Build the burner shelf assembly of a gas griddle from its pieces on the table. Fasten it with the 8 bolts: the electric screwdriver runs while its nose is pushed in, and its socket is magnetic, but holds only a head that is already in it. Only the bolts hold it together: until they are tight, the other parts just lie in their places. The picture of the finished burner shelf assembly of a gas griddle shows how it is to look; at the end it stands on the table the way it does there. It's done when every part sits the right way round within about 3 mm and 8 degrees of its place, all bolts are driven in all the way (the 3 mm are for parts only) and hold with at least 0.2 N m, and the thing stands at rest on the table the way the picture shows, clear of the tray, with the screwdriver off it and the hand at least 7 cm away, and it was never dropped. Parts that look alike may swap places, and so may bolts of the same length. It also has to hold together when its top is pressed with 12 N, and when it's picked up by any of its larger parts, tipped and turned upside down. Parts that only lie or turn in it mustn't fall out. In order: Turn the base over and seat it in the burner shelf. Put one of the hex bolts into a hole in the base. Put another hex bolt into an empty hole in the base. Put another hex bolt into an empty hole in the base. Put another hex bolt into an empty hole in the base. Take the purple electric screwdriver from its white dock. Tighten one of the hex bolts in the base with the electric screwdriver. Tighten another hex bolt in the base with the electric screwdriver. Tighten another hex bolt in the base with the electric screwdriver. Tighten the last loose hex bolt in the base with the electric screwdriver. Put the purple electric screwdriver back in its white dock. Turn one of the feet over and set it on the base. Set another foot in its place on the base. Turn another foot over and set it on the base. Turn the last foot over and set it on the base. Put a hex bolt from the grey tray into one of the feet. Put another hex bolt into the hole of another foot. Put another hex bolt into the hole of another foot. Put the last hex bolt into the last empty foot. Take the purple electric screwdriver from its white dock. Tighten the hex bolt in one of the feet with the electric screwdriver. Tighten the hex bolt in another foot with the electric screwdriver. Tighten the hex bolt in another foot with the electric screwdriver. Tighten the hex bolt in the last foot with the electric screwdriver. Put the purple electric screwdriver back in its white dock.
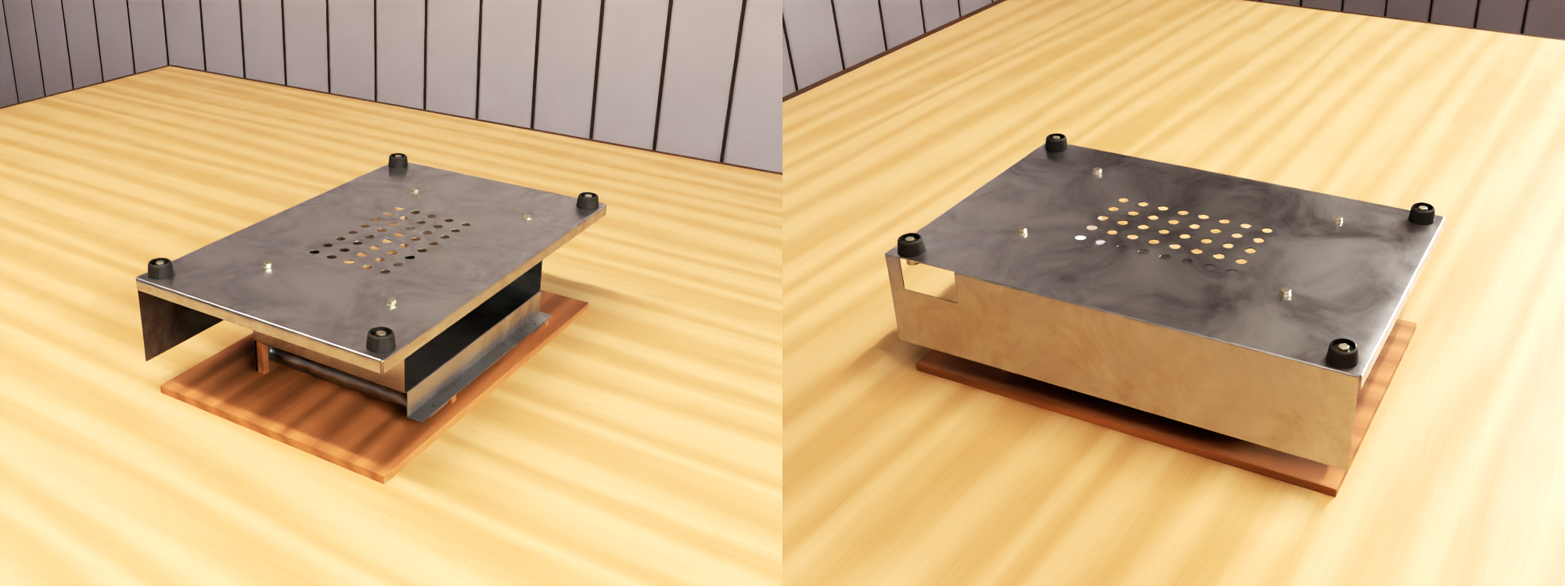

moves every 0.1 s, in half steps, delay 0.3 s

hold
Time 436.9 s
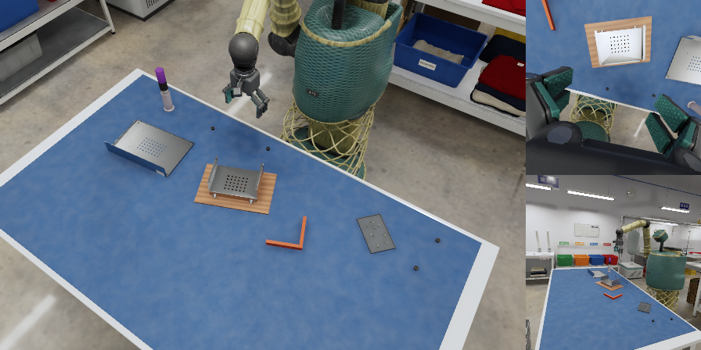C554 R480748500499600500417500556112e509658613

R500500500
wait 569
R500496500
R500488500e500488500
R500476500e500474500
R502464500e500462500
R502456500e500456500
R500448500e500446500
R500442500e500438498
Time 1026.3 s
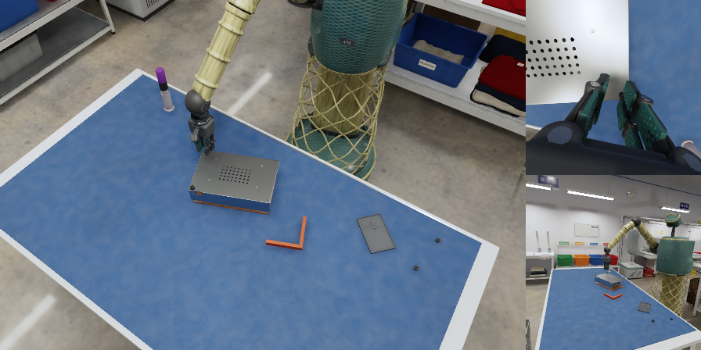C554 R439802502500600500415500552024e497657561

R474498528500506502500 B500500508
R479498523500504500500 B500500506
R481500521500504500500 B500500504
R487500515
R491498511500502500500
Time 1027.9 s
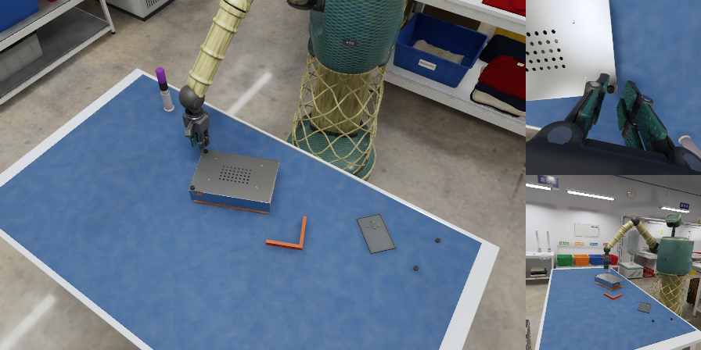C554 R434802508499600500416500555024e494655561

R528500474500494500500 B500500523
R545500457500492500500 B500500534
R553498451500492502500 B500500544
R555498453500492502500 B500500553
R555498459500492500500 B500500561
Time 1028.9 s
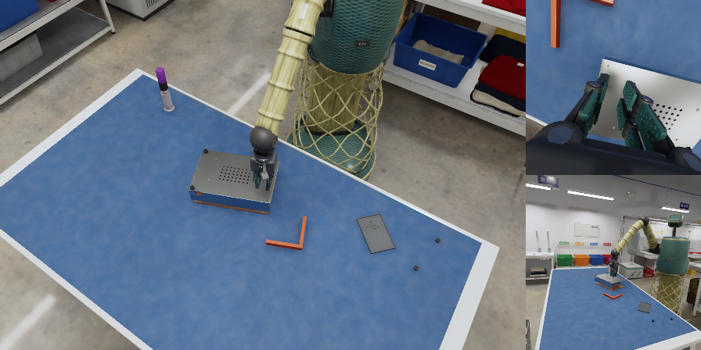C554 R501803459499600500402500520024e532658536

B500500576
R496498502 B500500572
R482500503498502500500 B500500566
R470500504498504500500 B500500559
R460498503500506498500e480496497 B500500551
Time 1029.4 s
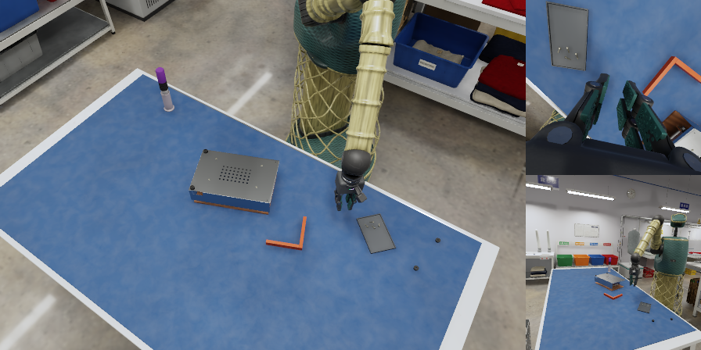C554 R569802439499600500401499488024e574659524

R450498503500506498500 B500500542
R440500502500506500500 B500500531
R432500502500508500500 B500500520
R426500501500510500500 B500500509
R426500501500510500500 B504500502
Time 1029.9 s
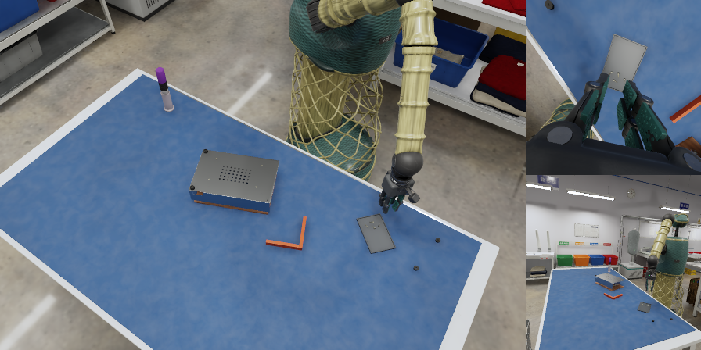C554 R602802438500600499404500473024e599657521

R440498500500508500500 B513500499
R464500498 B522500499
R484504497502502502500 B531500499
B540500499
R498500500500502500500 B547500499
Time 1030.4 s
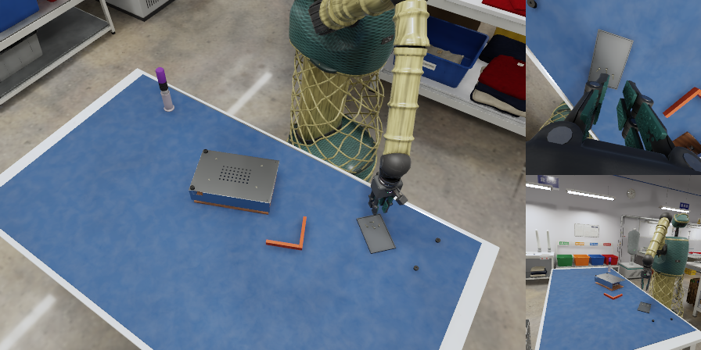C554 R591802435500600499402500479024e595655517

B553500499
B558500499
B561500499
R504500500 B561500500
R504498500 B561500500
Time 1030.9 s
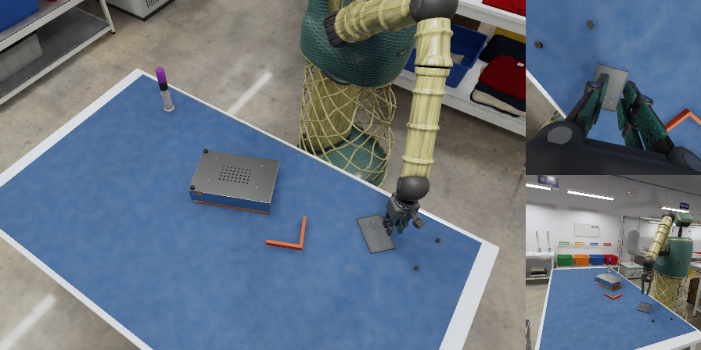C554 R602802414500600499402500480024e605655497

B559500500
B555500500
B551500500
B544500500
B536500500
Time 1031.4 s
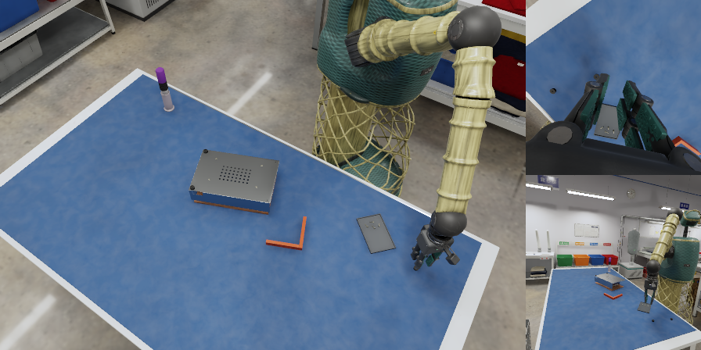C554 R619802385500600500402500480024e622655469

B527500500
B517500500
B508500500
R496496504 B502500495
R482498505 B499500486
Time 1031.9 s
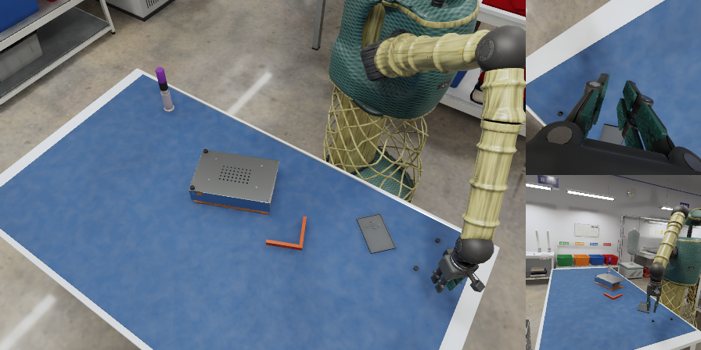C554 R629803369500600500402500480024e634655450

R458500505500504500500 B499500476
R440500504500508500500 B500500466
R433500506500510500500 B500500456
R435498512500508500500 B499500447
R439498518500508500500 B499500440
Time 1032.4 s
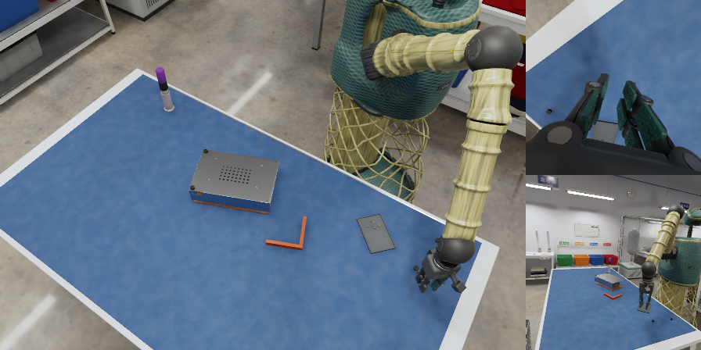C554 R617802369499600500401499485024e627655448

R445498519498508500500 B500500433
R453498517498506500500e476494502 B500500428
R461498518500506500500 B500500424
R473498516 B500500422
R481498513500502500500 B500500421
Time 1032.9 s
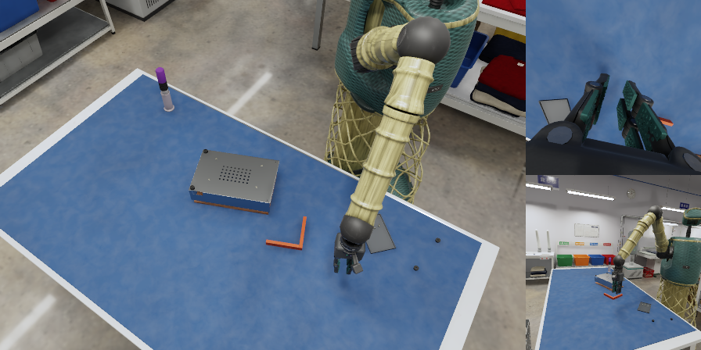C554 R549802386499600499402500517024e588653454

R491498509500502500500 B500500422
R500500504 B500500424
R508498495 B500500428
R515498487500498502500 B500500433
R521498479500496502500 B500500439
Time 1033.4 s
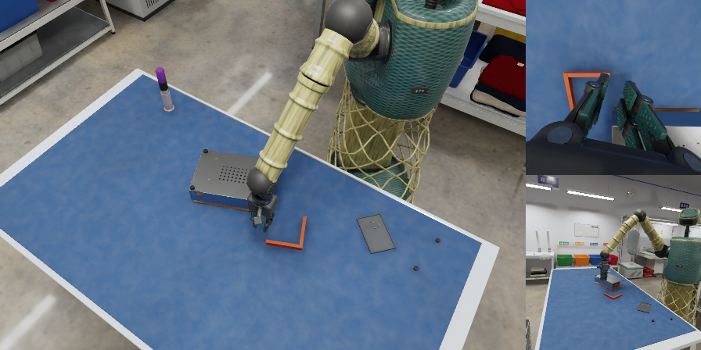C554 R489802426500600500412500548024e547652476

R526498472500494500500 B500500447
R530498464502494500500 B500500456
R535500456502494500500 B500500465
R537500448500492502500 B500500475
R540498444500490502500 B500500486
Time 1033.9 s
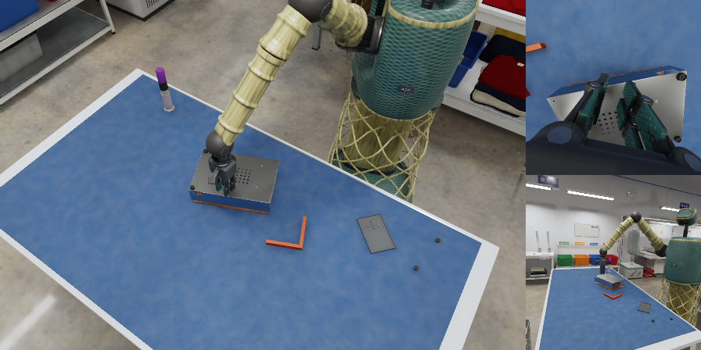C554 R459802459500600500424500565024e525652500

R542498443500490500500
R539500448500492500500
R530500462500494500500
R515498479
R507498490
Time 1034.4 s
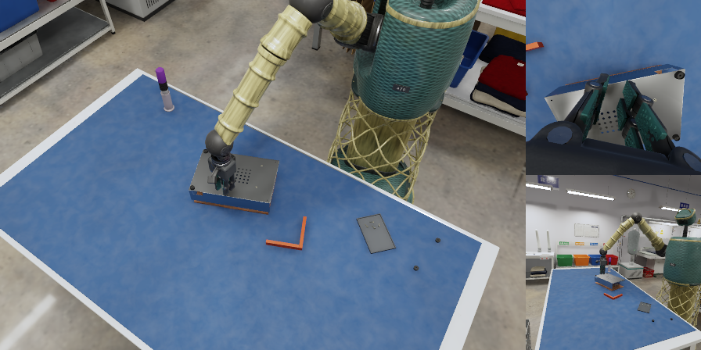C554 R461802456499600500423499564024e526654502

hold
hold
hold
hold
hold
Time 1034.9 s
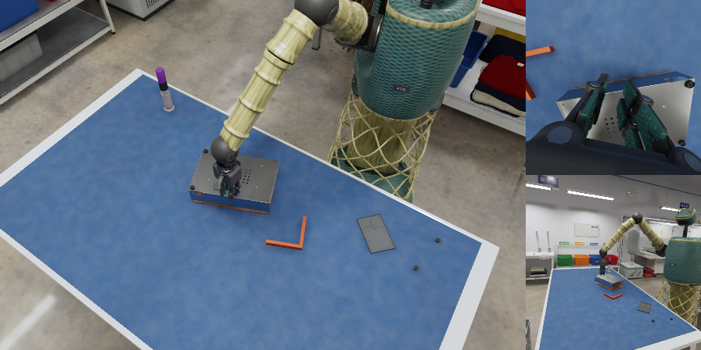C554 R465802452499600500422499562024e529655499

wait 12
R502500500
R514502495500504496500
R529504492501508492500
R543506487501514486500
R555508481499518480504
R568510476498520476500
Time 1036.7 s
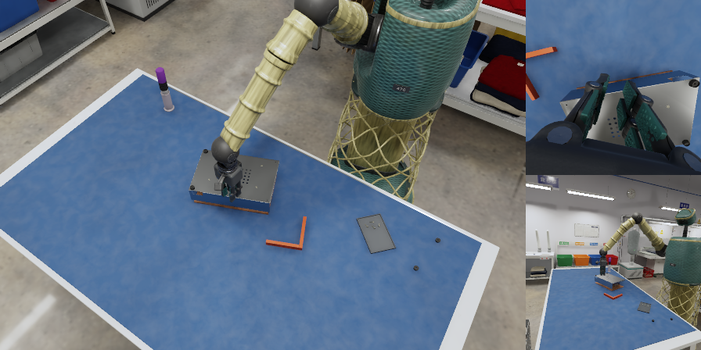C554 R467803451501600500423501564024e529655499

R582512471498524472500
R590512468498524468497
R596514466498524466500e478514503
R598514466500522466500
R600514466500520464500
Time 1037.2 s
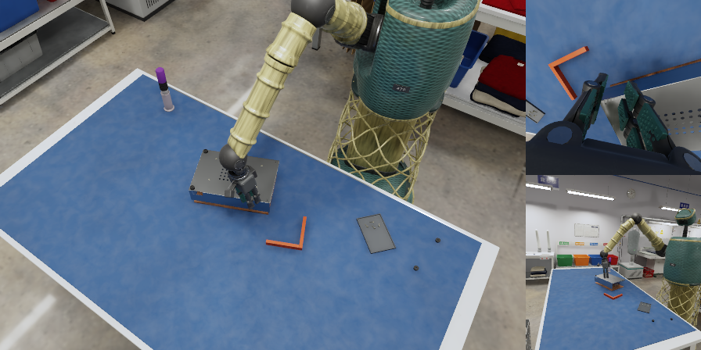C554 R485806445522598497438516577028e527656499

R598512466500518464500
R596512468500518466500
R596514466502516466500e472532492
R596514466502514466500
R596514464502512466500
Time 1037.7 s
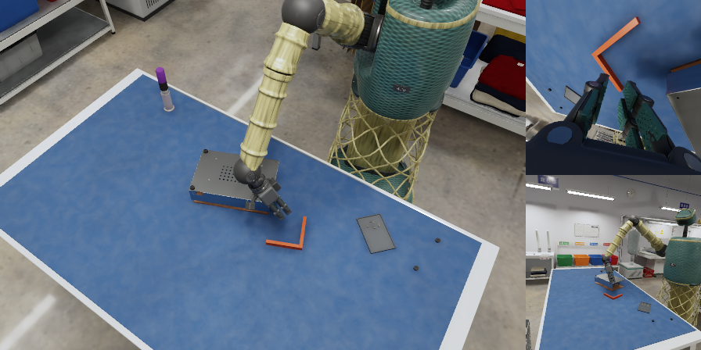C554 R512810436550586491462531587025e521661499

R596514466504510468500e481544481
R594514468506510468500
R596514468506508470500
R596514468506508472500e494550472
R594514466508508472500
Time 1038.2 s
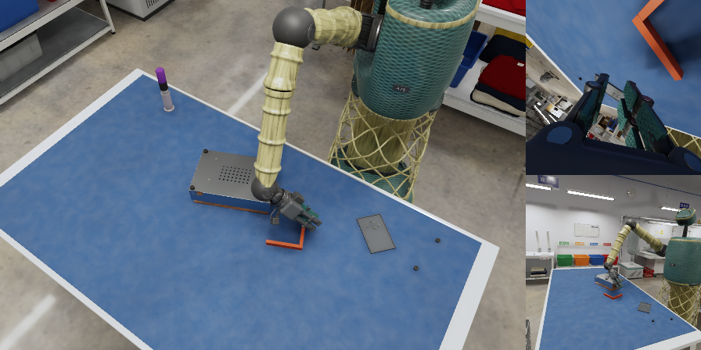C554 R538814427572568488482535592025e516671495

R594514466508506474500
R596514466510504477504e510554467
R596514466510504477500
R596514466509504479496e522552463
R596514468509504481500
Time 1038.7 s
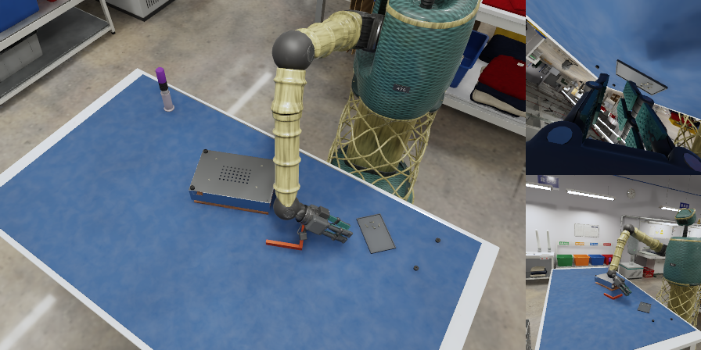C554 R564818418586550488496530595026e515684487

R596514468511504481500
R596516468513502483500e536552462
R594516466513502485500
R598516466513502487500
R594514468515502489500e552544467
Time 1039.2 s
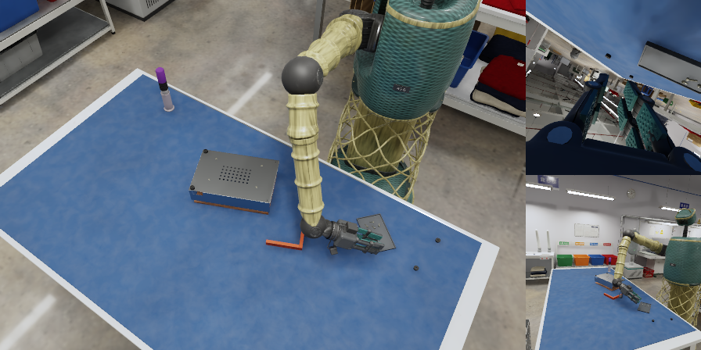C554 R591821409594534490504520598027e522698478

R588512470515502491500
R584514471514502493500
R564524478512502497500
R543534487508500499500
R524534494e523530487
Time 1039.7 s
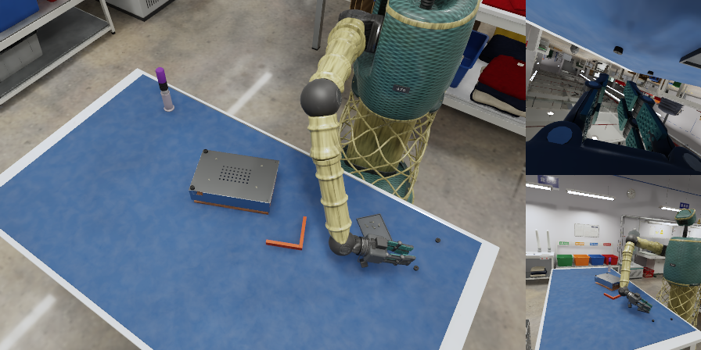C554 R616825401597525493506505600027e535710469

R516530497
R508516499
hold
R498500500
hold
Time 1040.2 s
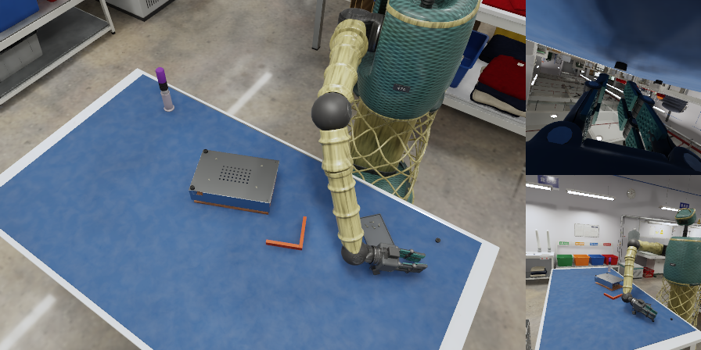C554 R625833398597524495505500600027e544719464

hold
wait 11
R500502500
R502510498
R502518498
R500518498
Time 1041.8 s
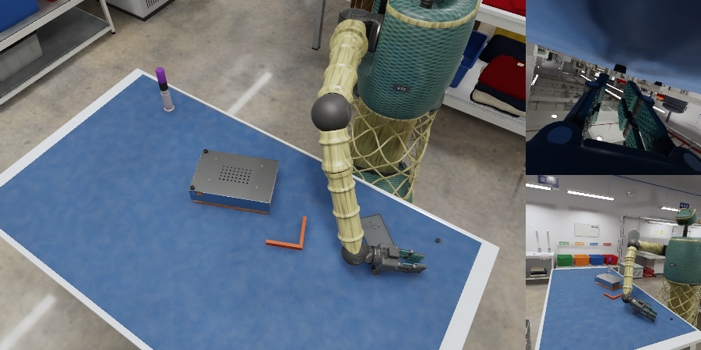C554 R625834398597524494506500600027e544720464

R500512500
R500506500
hold
hold
R502500502500500502483
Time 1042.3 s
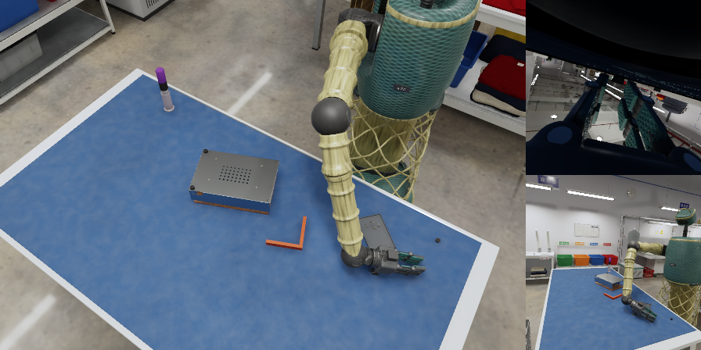C554 R625837398597524494506500600027e544723463

hold
R500500500
hold
hold
R500498500500500500493
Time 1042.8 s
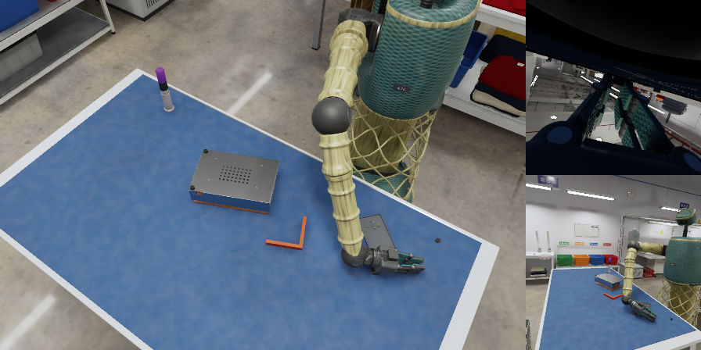C554 R625837398597525494506500600015e544723463

hold
hold
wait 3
R502500500e469516508
Re441530516
Re435536520
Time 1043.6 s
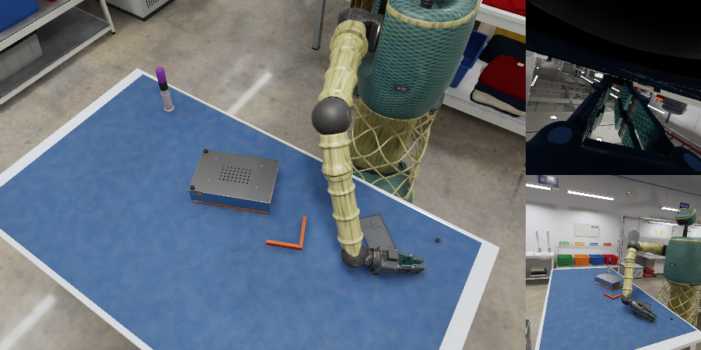C554 R625837398597525494506500600015e544723463

Re438536522
Re440542522
Re444542522
Re450544523
Re452548523
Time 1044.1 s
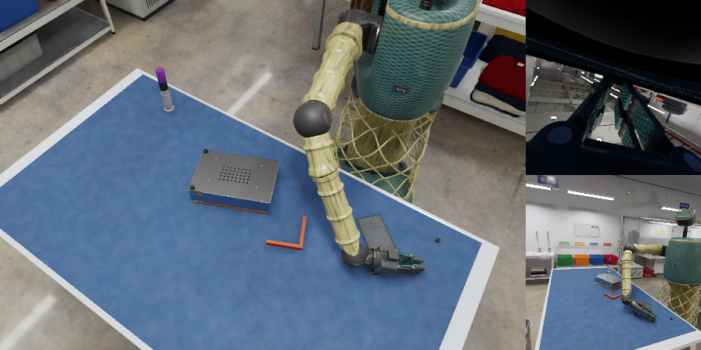C554 R626838398597525494506500600015e531730467

Re456544525
Re460544526
Re464546526
Re468546526
Re472548526
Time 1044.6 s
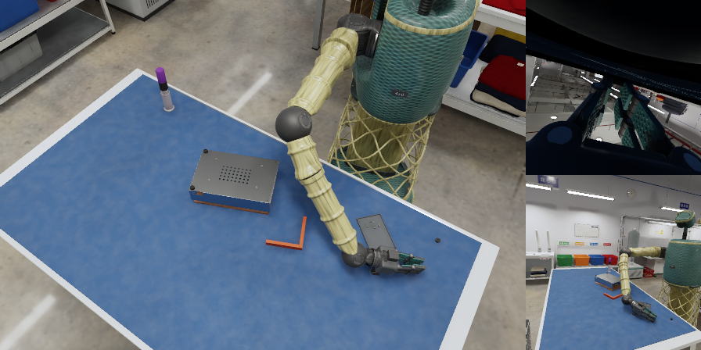C554 R626838398597525494506500600015e518742473

Re478548529
Re482550531
Re486550533
Re492550534
Re498550536
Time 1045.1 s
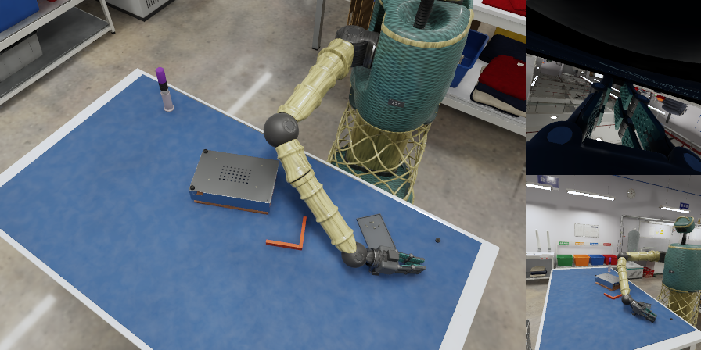C554 R626837397597525494506500600015e509755479

Re497570544
Re491588554
Re490608565
R500498502500502502500e488614567
R502494500501502510500e484592561
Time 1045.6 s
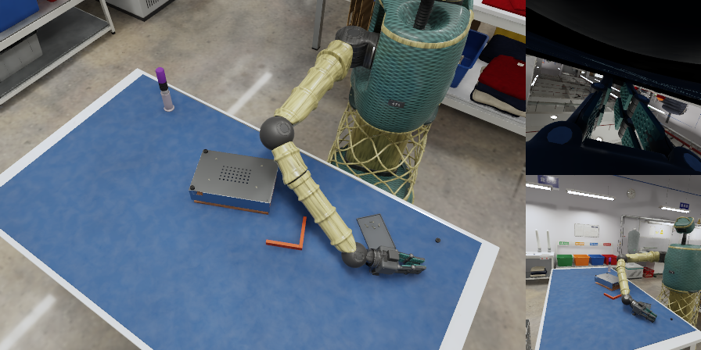C554 R626837397597525494506500600015e505761481

R494496496501504522500e502516532
R504494498502502532500e525424492
R516492499503500544500e538374466
R516494501505500554500e551360457
R512496499504500560500e565352450
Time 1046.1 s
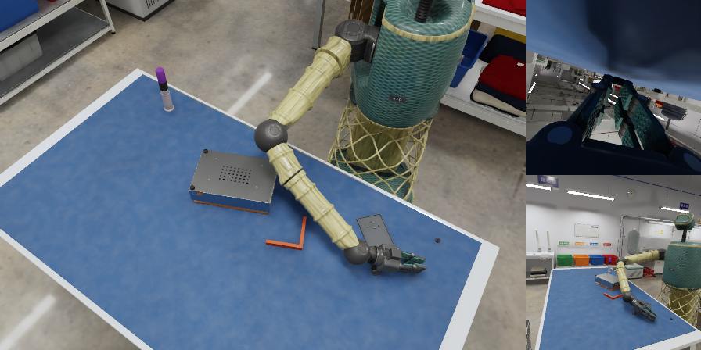C554 R626835397594535494506500600015e501770486

R512498499504500562500e586350445
R514500499506500565500e610350445
R514504499506500567500e630364448
R510508499504500564500e641388457
R510508499504500560500
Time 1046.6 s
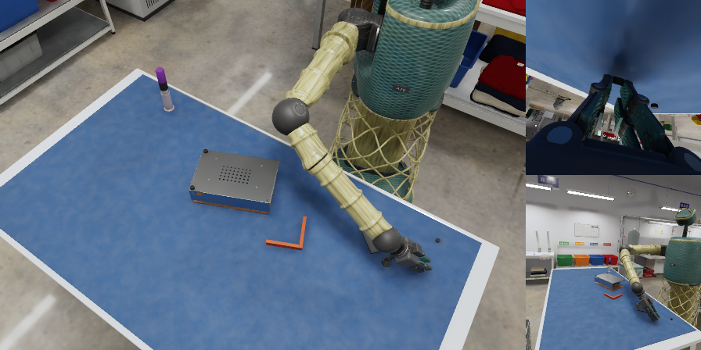C554 R630834397565576496506500600015e515735475

R508510501505500554500e650426472
R508506499503500546500
R504508500504500536500
R502508502502500526500
R502506500501500516500
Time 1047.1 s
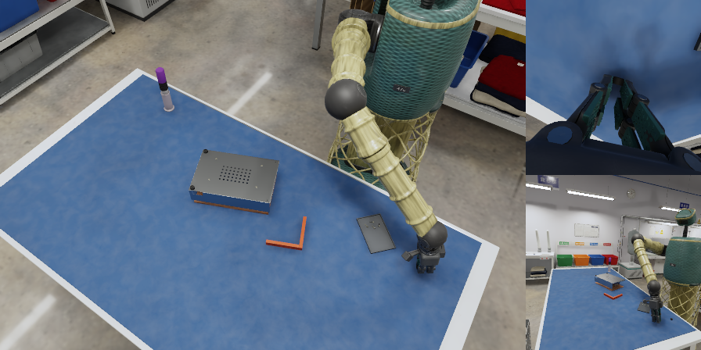C554 R632837397517599499506500600015e552707464

hold
hold
R500500502
hold
hold
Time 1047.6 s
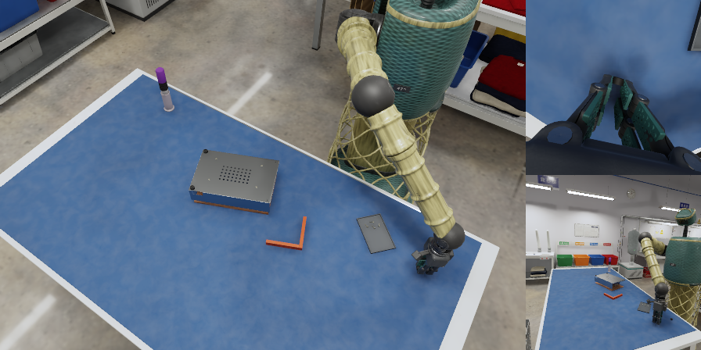C554 R633839396500600500506500600015e570703463

R500504500
R500506500
R500508502
R500508502
hold
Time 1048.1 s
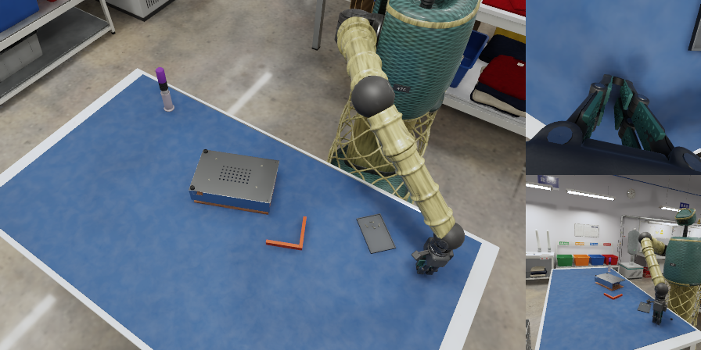C554 R633839397500600500506500600015e570703463

R500500500
hold
hold
hold
hold
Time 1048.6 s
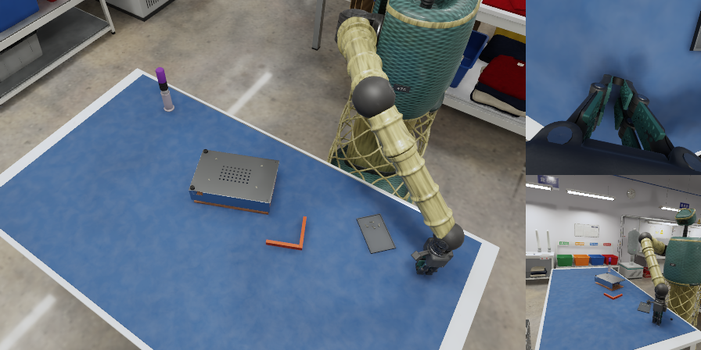C554 R633840397500600500506500600015e570703462

hold
R500500500500500500514
R500500500500500500511
hold
hold
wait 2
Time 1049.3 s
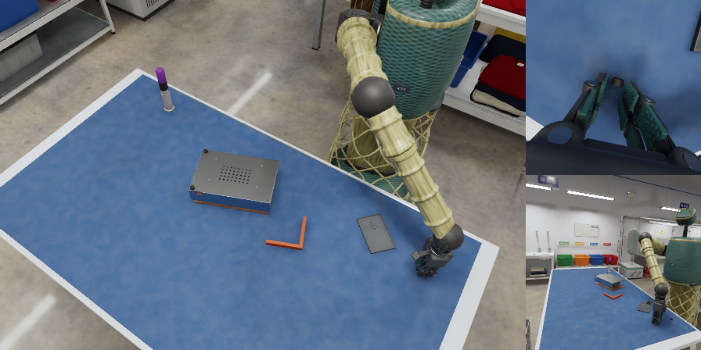C554 R633840397500600500506500600026e570703462

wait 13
R498500502
R488498503
R476498502
R466498504
R460500503
R464500504
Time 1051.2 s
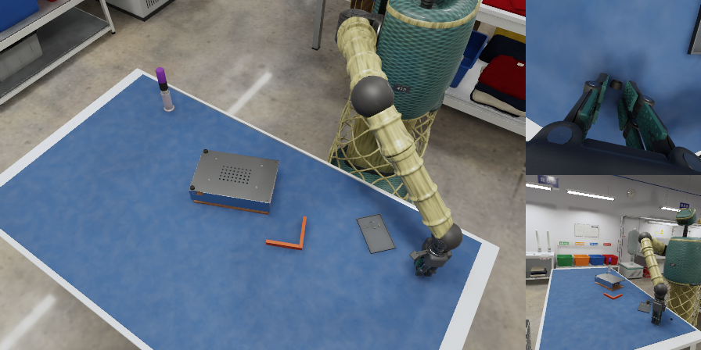C554 R632840397500600500506500600027e569703463

R472500504e478498505
R486498501
R494498500
hold
R500500500500500500483
